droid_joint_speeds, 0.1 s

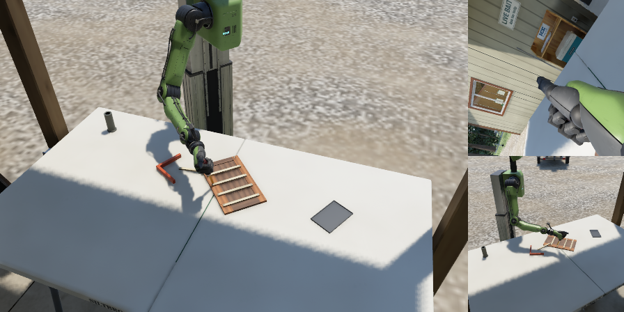R joints 6 29 77 -1 135, 627 -377 203, 87 48 8, 48 -83 -28, 0, tips 65 95 80, 23 35 61, 5 31 57, -11 29 55. Torso joints 764. Base. Camera 1587 -925 1197, -64 41 -65, 55 84 -1

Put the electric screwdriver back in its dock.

[-0.12, 0.02, 0.09, 0.23, -0.09, 1.00, 0.000, 0.000, 0.000, 0.000, 0.000, 0.000, 0.000, 0.000, 0.000, 0.000, 0.000, 0.000, 0.000, 0.000, 0.000, 0.00]
